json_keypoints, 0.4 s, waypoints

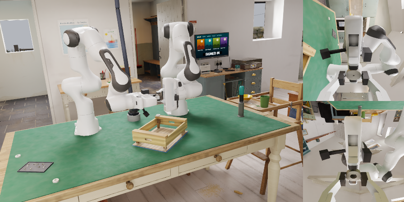R 459 -11 281, 0 100 0, -100 0 0, 27. L 460 10 281, 0 -100 0, 0 0 100, 31. Camera 1746 -580 650, -89 37 -27, 40 91 -6
{"right": {"points": [459.6, -130.6, 281.5, 483.0, -10.5, 281.3, 435.6, -10.6, 281.2]}, "left": {"points": [460.0, 129.9, 281.3, 460.2, 9.9, 306.9, 460.1, 9.9, 255.4]}}

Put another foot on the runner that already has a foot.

{"right": {"points": [459.5, -136.5, 281.1, 469.2, -16.5, 280.8, 449.2, -16.5, 280.8]}, "left": {"points": [460.5, 135.9, 280.8, 460.6, 15.9, 314.8, 460.6, 15.9, 246.5]}}
